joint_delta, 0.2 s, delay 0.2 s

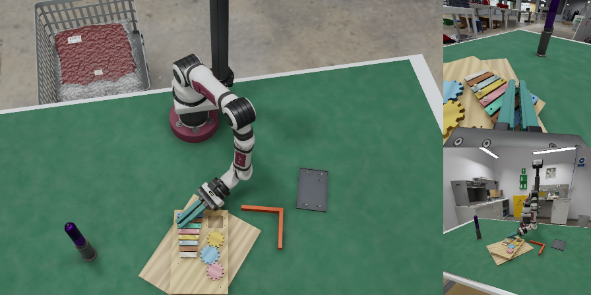R joints -23 62 120 -122 86 -24, 386 -89 50, 46 -84 -30, -88 -48 1, 6. Camera 978 -49 1504, -50 7 -87, 16 99 -1

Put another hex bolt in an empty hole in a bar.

R500502499500500501515
